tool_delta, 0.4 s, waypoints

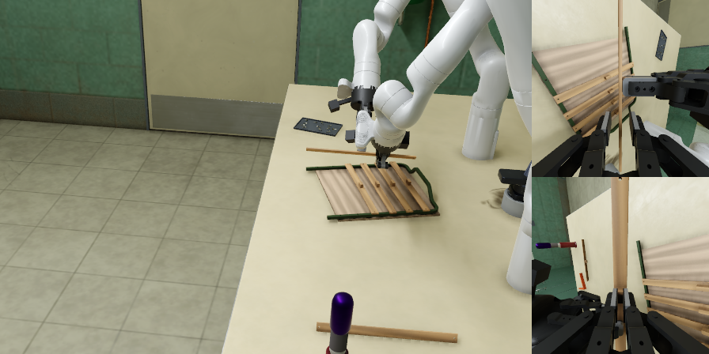R 269 699 1468, -9 70 -71, 9 71 70, 7. L 312 704 1427, 8 71 70, 8 -71 70, 26. Camera 884, 1 48 88, 100 -3 0

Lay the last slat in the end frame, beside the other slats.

R500500500498500500493 L498492465500501499500
